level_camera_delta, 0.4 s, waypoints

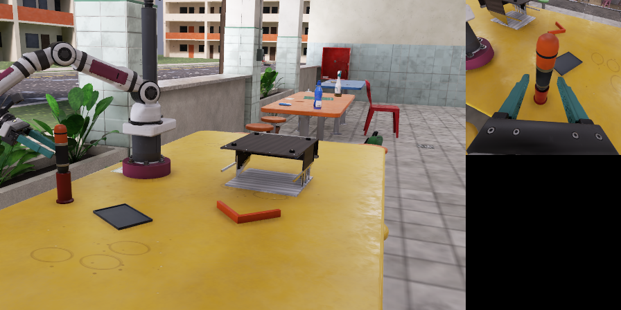R -494 286 1176, 86 51 1, 2 0 -100, 56. Camera 1193, 1 23 97, 100 -3 0

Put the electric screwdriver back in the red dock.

R478488499500500500500
